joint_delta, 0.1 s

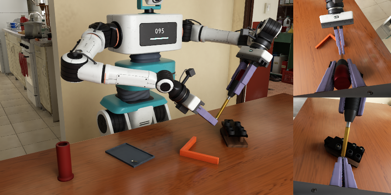R joints 71 45 -89 103 -86 35 -27, 491 -10 81, 20 73 -65, 96 -26 0, 3. L joints 81 31 -68 77 -73 89 122, 513 69 194, -14 -51 -85, -97 26 0, 32. Torso joints 310. Base. Camera 1189 -802 480, -78 55 -29, 58 82 0

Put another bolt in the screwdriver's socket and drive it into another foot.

R499501502501502497498498 L496499498504497494502490 B500500500
